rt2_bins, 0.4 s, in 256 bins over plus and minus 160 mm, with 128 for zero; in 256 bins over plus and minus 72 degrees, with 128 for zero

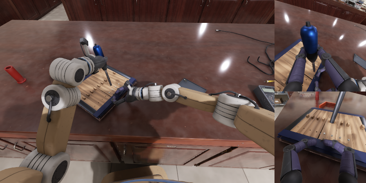R 516 55 37, 39 82 -41, 90 -43 0, 15, tips 0 -17 130, 0 15 131. L 582 61 220, 84 -34 -43, -23 -93 29, 15, tips 0 -9 150, 0 -40 157. Base. Head -8 50. Camera 104 -11 547, 63 -9 -77, -14 -99 0

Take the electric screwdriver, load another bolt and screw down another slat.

0 118 107 140 128 128 128 226 128 129 128 128 128 128 126 109 150 136 109 106 254 128 128 128 128 128 128 128 128 128 128 128
